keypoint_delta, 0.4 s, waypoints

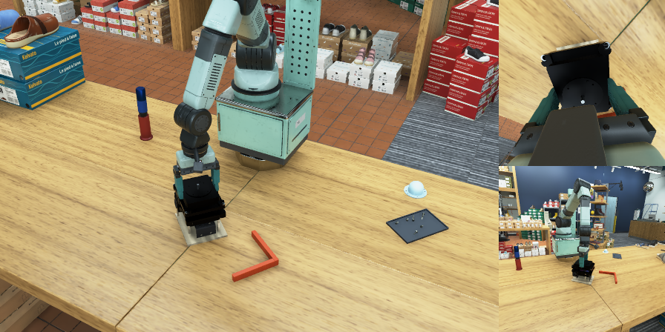R -144 841 1110, 0 100 0, 94 0 35, 90. Camera 973, 0 57 82, 100 0 0

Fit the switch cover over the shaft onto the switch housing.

R500509500510501504491501497
